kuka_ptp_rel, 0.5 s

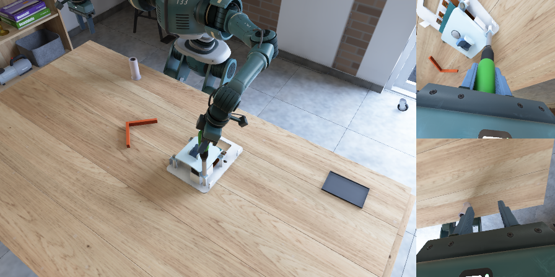R joints 139 75 -120 126 -70 97 50, 328 -310 266, 0 1 -100, 0 -100 -1, 53. L joints 112 58 -116 54 -58 82 113, 554 469 230, 17 -29 -94, 87 50 0, 34. Torso joints 346. Base. Camera 1100 879 1027, -54 -38 -75, -58 82 0

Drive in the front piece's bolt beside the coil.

R: PTP_REL {A1 -0.09, A2 -0.28, A3 0.00, A4 -0.18, A5 0.08, A6 -0.08, A7 0.03}
L: PTP_REL {A1 -1.08, A2 -0.10, A3 0.07, A4 -0.31, A5 0.22, A6 -0.77, A7 -0.47}
L: GRIP(0.2)
